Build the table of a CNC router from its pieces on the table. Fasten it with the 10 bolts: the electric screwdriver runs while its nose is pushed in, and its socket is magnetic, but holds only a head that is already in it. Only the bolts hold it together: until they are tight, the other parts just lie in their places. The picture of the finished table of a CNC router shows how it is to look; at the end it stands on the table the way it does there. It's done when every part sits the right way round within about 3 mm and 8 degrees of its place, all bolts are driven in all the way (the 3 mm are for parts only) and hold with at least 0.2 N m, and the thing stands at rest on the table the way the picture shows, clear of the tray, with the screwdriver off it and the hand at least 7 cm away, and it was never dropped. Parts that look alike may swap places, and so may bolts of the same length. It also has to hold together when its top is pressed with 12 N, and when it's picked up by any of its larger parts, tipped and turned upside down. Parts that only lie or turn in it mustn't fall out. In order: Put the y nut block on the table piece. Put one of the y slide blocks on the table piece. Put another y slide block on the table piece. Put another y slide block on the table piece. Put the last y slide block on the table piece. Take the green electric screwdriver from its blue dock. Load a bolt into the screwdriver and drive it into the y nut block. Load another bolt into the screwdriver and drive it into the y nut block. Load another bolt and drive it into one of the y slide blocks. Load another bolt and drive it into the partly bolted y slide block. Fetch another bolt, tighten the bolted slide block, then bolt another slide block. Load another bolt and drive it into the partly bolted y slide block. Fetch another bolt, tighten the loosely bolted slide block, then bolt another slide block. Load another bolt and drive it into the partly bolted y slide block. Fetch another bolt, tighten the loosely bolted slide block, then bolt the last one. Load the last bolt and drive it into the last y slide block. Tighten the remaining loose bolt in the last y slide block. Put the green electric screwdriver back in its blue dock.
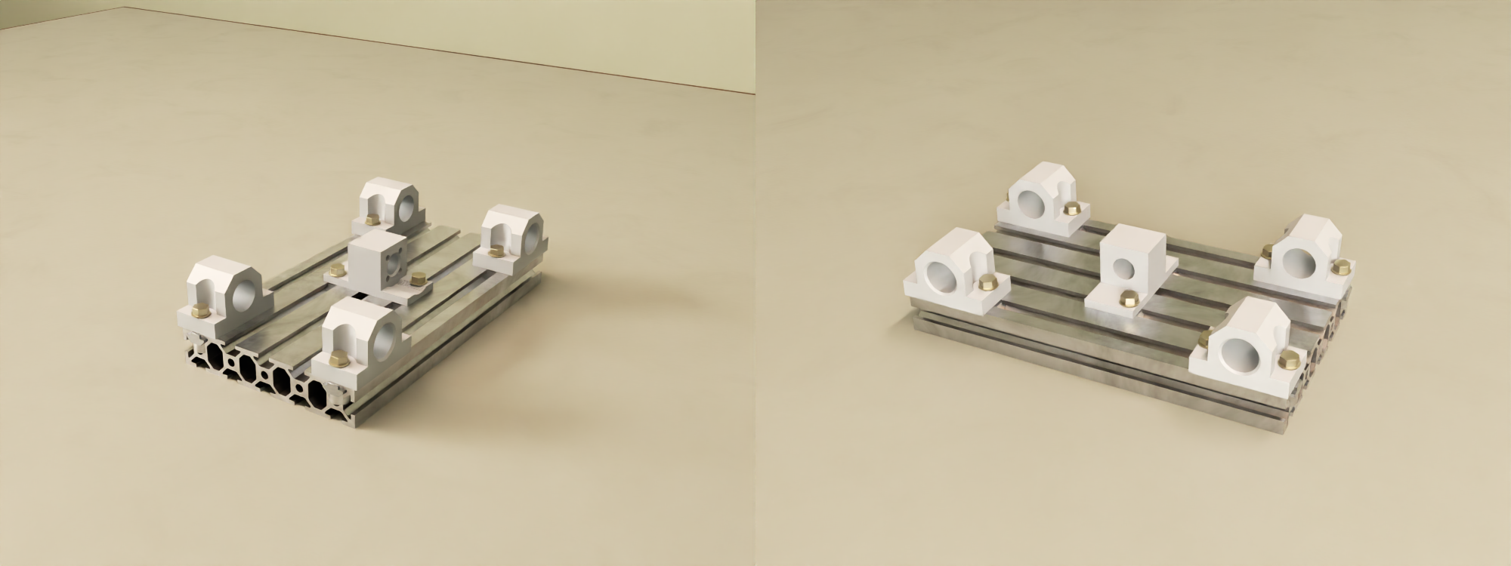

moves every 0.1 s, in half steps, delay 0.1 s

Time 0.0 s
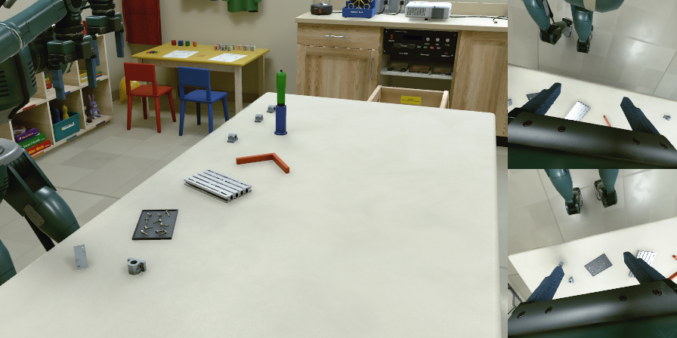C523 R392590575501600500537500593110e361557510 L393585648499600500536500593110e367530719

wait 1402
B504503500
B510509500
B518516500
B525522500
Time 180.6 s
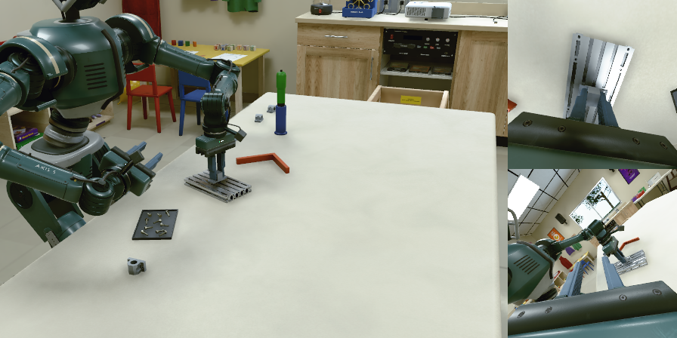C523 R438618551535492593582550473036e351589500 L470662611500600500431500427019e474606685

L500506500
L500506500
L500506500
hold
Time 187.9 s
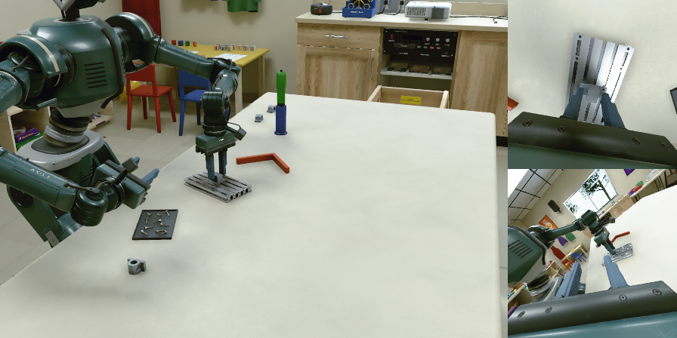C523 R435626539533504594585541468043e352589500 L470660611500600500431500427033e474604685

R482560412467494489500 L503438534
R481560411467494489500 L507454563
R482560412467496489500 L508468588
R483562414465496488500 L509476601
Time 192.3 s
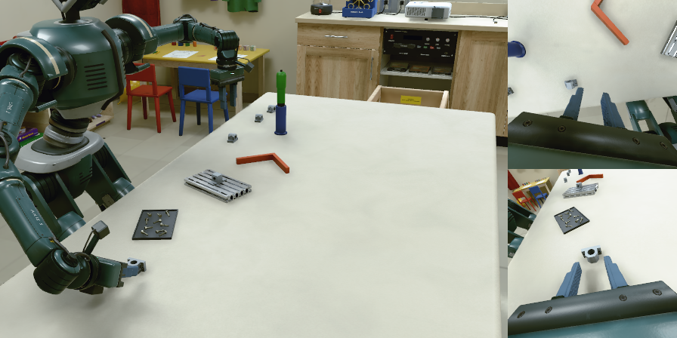C523 R429665497532551580593500463043e369599502 L476633689500600500431500428033e436579752

R510514523
R510514523
R506510519
R505508514
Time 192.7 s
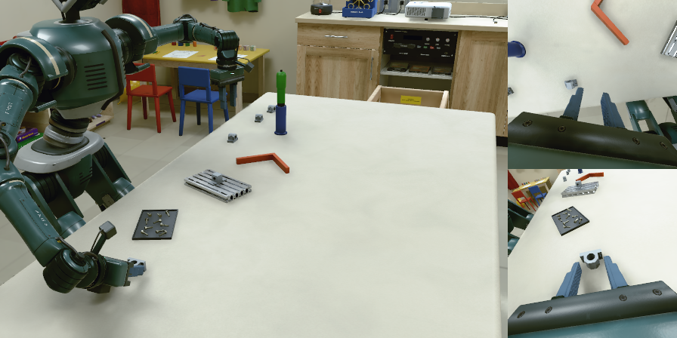C523 R431668502532551580593500463043e368600502 L476633689500600500431500427033e436579752

hold
hold
R500500500500500500460
R500500500500500500460
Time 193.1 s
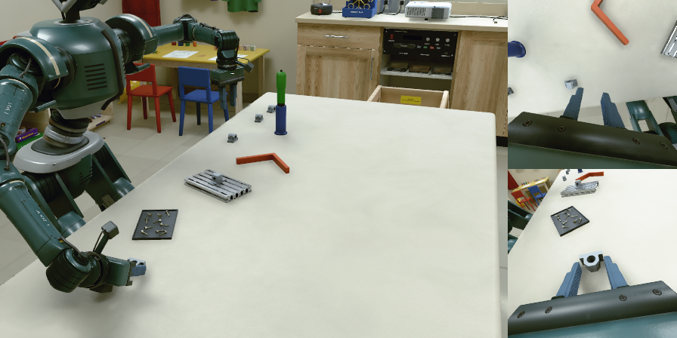C523 R432669503532551580593500463043e367600502 L476633689500600500431500428033e436579752

R500500500500500500460
R500500500500500500466
hold
hold
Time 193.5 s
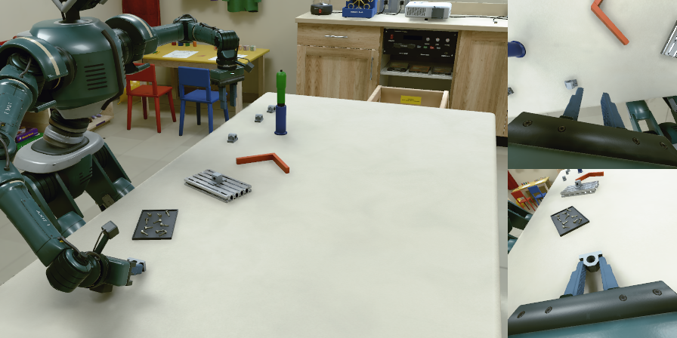C523 R432669503532551580593500463025e367600502 L476633689500600500431500428033e436579752

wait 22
R500496500
R500478500
R500456503
R502436511497502503500
R505432527490502506500
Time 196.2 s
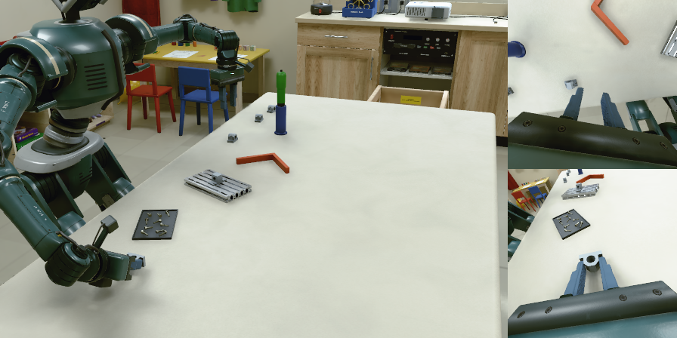C523 R432664504532551580593500463025e365597501 L476633689500600500431500428033e436579752

R513456555481504511500
R517484578475506517500
R518496591472506519500
R519498592472506519500
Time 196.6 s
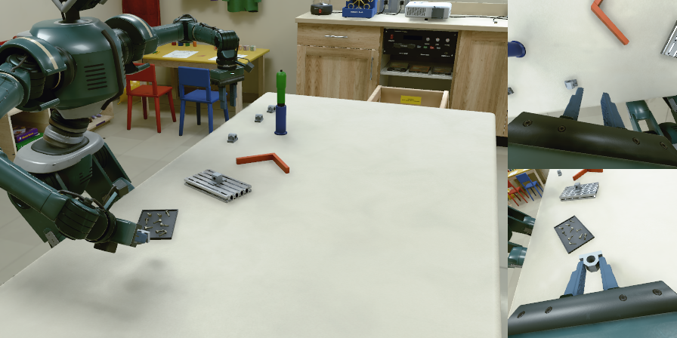C523 R434655514529564571592503460025e354588499 L476633689500600500431500427033e436579752

R519498592472506519500
R518498591470506521500e524486497
R517500589470508521500
R515500588470508521500
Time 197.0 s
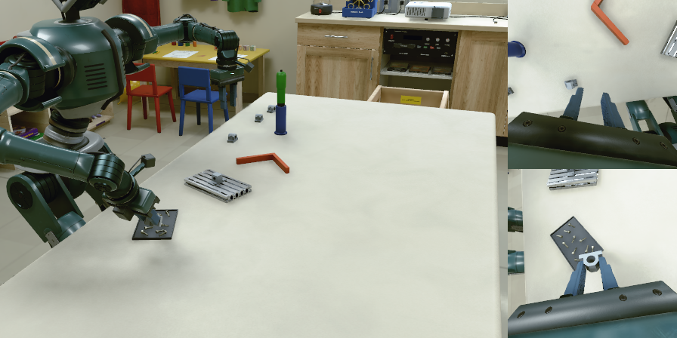C523 R437655534521582553589506455025e355585499 L476633689500600500431500428033e436579752

R515500588470508521500e577494500
R517498589469508519500
R517498589469506519500
R515498588470508521500
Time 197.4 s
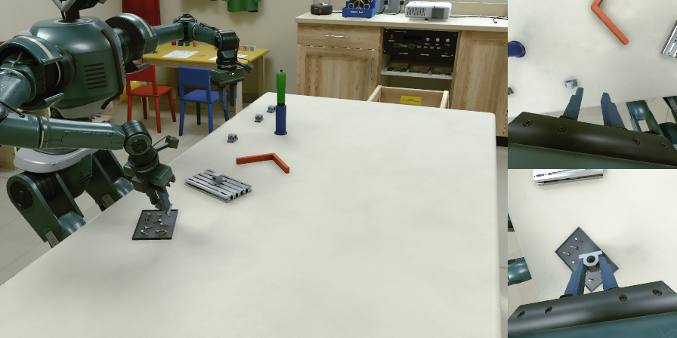C523 R440654553511594532585507449025e371583499 L476633689500600500431500428033e436579752

R515498588470508521500
R517496589470508521500e637484563
R517494589472508519500 Le500500500
R517494589470506518500e625486595
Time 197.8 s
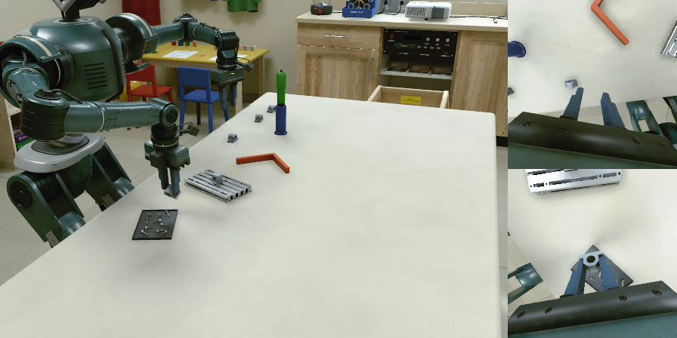C523 R443653572498600509582507443025e399581510 L476633689500600500431500428033e436578752

R515494590470506521500 Le500510500
R518490591470508521500e604488622
R515494590470508521500 Le500510500
R518492591470506518500
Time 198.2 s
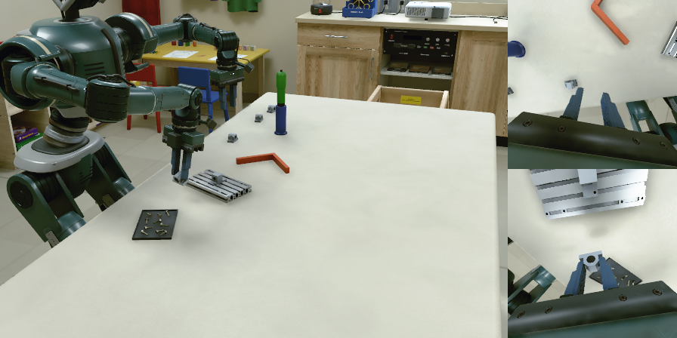C523 R446652591483598487577505437025e424580533 L476633689500600500431500428033e436578752

R514500589470506518500
R514504583475504517500
R509526562482502513500
R506544537488502508500
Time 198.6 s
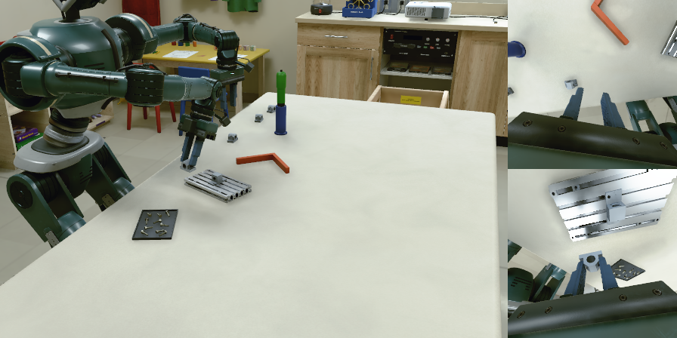C523 R449651610469589468574501433025e436582562 L476633689500600500431500428033e436579752

R503544516
R501532504
R502516499
R502506499500500500500
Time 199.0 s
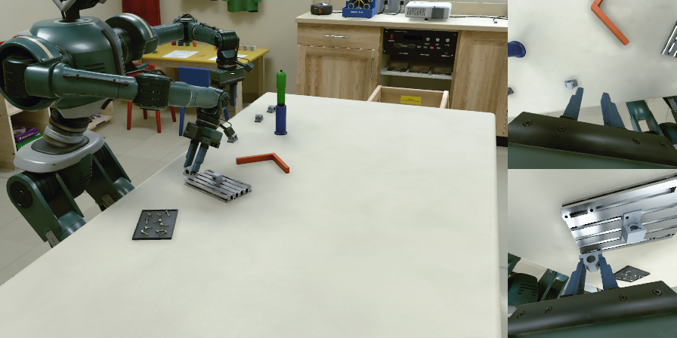C523 R450658615465586463573500432025e437588572 L476633689500600500431500428033e436579752

hold
hold
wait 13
R497504500
R497508500
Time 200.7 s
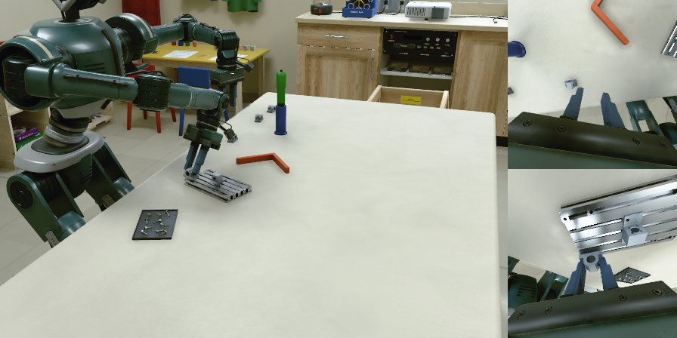C523 R450660615466586463573500432025e437588572 L476633689500600500431500427033e436579752

R499510498
R500510500
R500506500
hold
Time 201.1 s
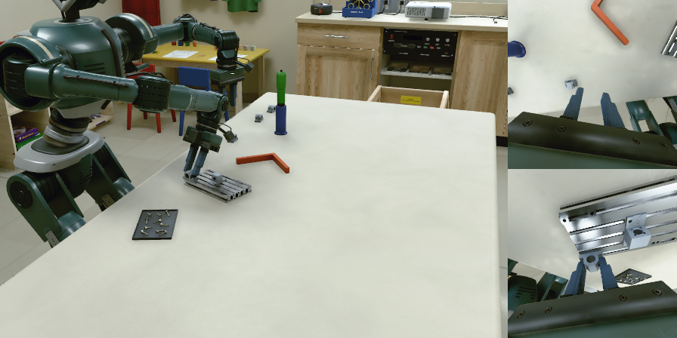C523 R450662614465586463573500432026e436589572 L476633689500600500431500428033e436579752

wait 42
R500502500500500500515 L500500500500498500508
L501502507500494500500
R500500500 L503506519497486500500
R507484508 L504510531496476498500
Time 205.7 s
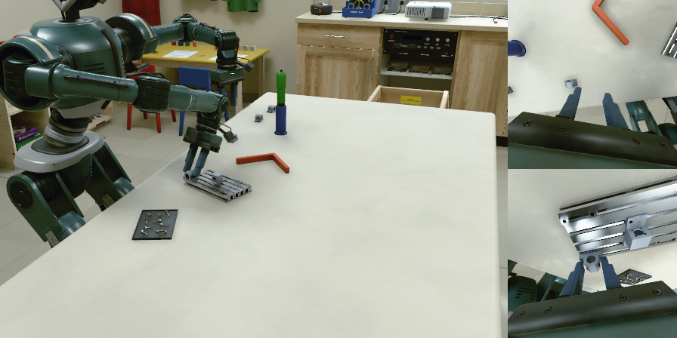C523 R450662614465586463573500432036e436589573 L476633689500600500433500426041e436579752

R513464515 L503512540496470498500
R520446520 L503512543494466500500
R522436516 L504512544494462500500
R504446483 L505512546494462500500e457488514
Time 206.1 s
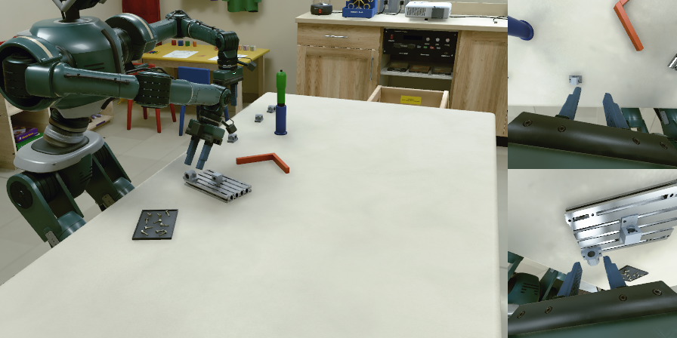C523 R452655617466586463573500432040e437586575 L476636697501600497449498414041e428575756

R480466440e496466432 L505512549494464500500
R464482412e489452409 L505512546494464500500e461488510
R457488402 L505512546496462498500
R453494400e473468402 L505514546496462498500
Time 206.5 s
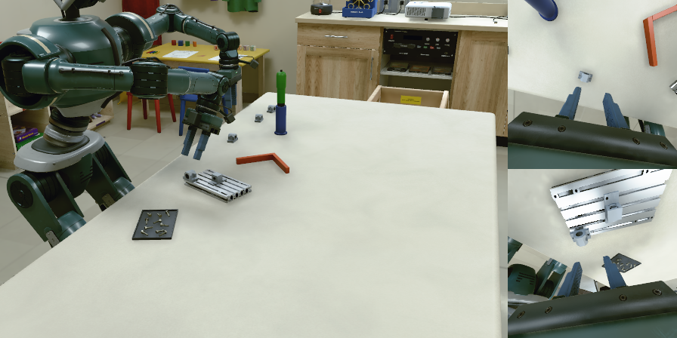C523 R450646607466587463573500432040e436577564 L477638707503600493476494403041e419571758

R455492399 L507510544495464497500
R455494399 L505512546493464498500
R455494399 L507512547494464500500
R455496399 L507512547494464500500
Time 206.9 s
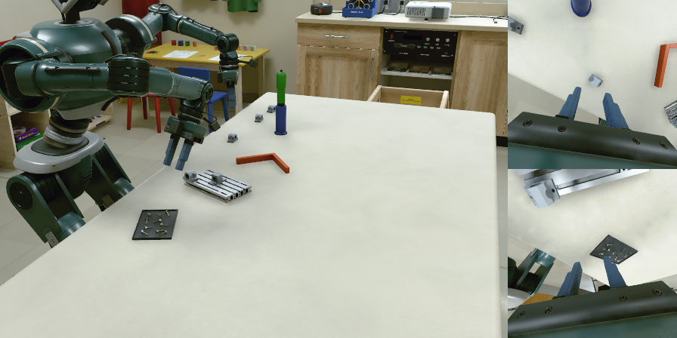C523 R440645585466587463573500432040e429572542 L478641717507599490503490401041e412569759

R455496399 L505512546496464498500
R455494399 L505512546496462498500
R454494402 L507514547494462500500
R459494411 L507512547494464500500e484502503
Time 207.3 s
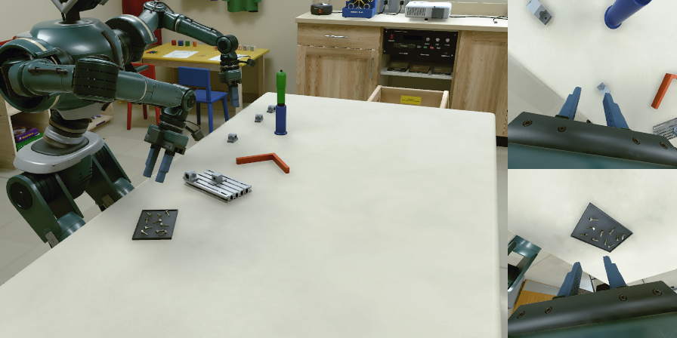C523 R431644563466587463573500432040e416569523 L480644727511599489530486406041e407567759

R466494421 L507512547494464500500
R474496440 L508512546495464497500
R483498459 L505514546496462498500
R492498478 L507512547494462500500
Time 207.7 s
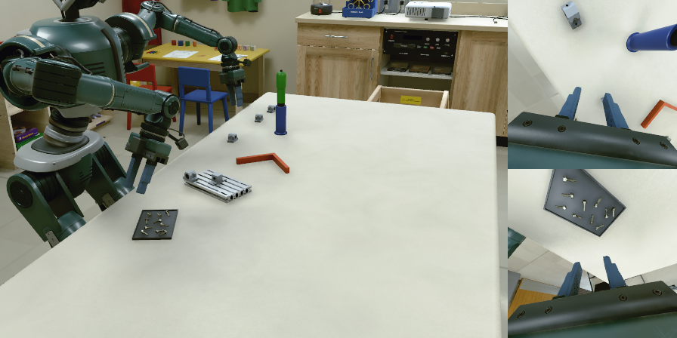C523 R423643546466587463573500432040e401567511 L481646737515598487555481418041e405567760

R496500493 L505512549494464500500
L505512549496464498500
L505512549496464498500
L507514547493462498500
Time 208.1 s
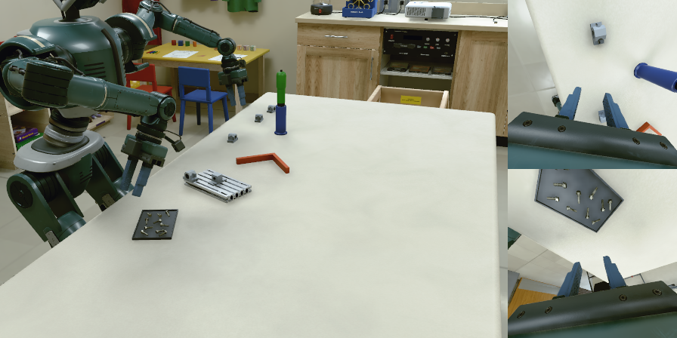C523 R422642544466586463573500432040e399566510 L482649747519598488575478437041e403567760

L505514546493464498500
L506512540496468498500
L505508536497472500500
L502508527497478500500
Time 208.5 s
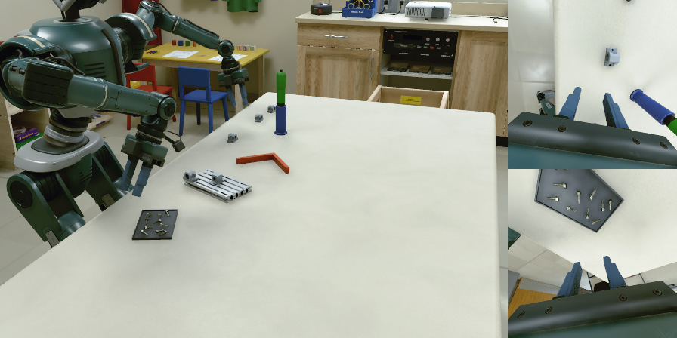C523 R422642544466586463573500432040e399566510 L483652756522597489587475458041e403567760

L503506519499484498500
L504502510
L500500503
hold
